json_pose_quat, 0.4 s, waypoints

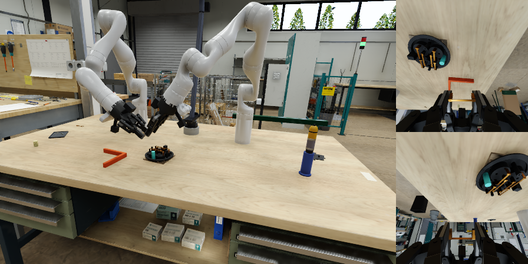R 533 -47 154, 0 78 -63, -100 -1 0, 45. L 533 -3 169, 0 -56 -83, 100 1 0, 48. Camera 1278 377 410, -93 -24 -29, -26 96 3
{"right": {"position": [0.533, -0.047, 0.154], "rotation": [0.304, -0.640, 0.636, 0.304], "gripper": 0.045}, "left": {"position": [0.533, -0.003, 0.169], "rotation": [0.208, 0.674, 0.678, -0.208], "gripper": 0.048}}

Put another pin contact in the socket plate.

{"right": {"rotation": [0.304, -0.641, 0.636, 0.303], "gripper": 0.059}, "left": {"rotation": [0.207, 0.676, 0.675, -0.208], "gripper": 0.039}}
